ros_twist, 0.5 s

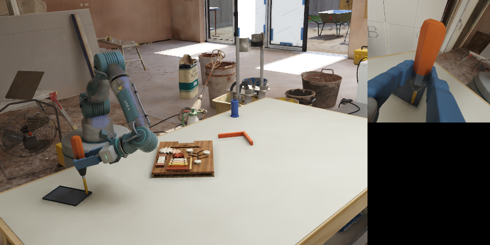R 480 -318 139, -74 -59 -32, -63 78 1, 33. Base. Camera 1688 -879 713, -71 62 -34, 67 74 -5

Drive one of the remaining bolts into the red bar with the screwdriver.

twist: {linear: {x: -0.013, y: -0.060, z: 0.009}, angular: {x: 0.39, y: -0.14, z: 0.40}}
gripper: {position: 0.020}
cmd_vel: {linear: {x: 0.000, y: 0.000}, angular: {z: 0.000}}
